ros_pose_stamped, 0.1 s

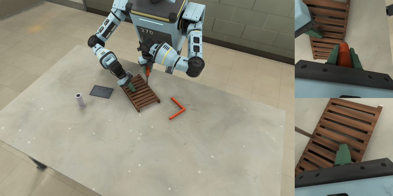R 453 8 41, 1 62 -79, 100 -1 1, 0. L 358 70 163, 1 0 -100, -76 65 0, 30. Base. Camera 1301 524 1118, -58 -28 -76, -43 90 0
right_pose: {position: {x: 0.4525, y: 0.0080, z: 0.0405}, orientation: {x: -0.670, y: -0.667, z: -0.232, w: 0.228}}
right_gripper: {position: 0.0000}
left_pose: {position: {x: 0.3578, y: 0.0699, z: 0.1626}, orientation: {x: -0.418, y: 0.909, z: -0.001, w: 0.003}}
left_gripper: {position: 0.0295}
base: {forward: 0.0000, left: 0.0000, turn_left: 0.000}

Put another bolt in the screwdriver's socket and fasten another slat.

right_pose: {position: {x: 0.4517, y: 0.0076, z: 0.0356}, orientation: {x: -0.671, y: -0.668, z: -0.228, w: 0.227}}
left_pose: {position: {x: 0.3588, y: 0.0704, z: 0.1616}, orientation: {x: -0.417, y: 0.909, z: -0.001, w: 0.001}}
left_gripper: {position: 0.0002}
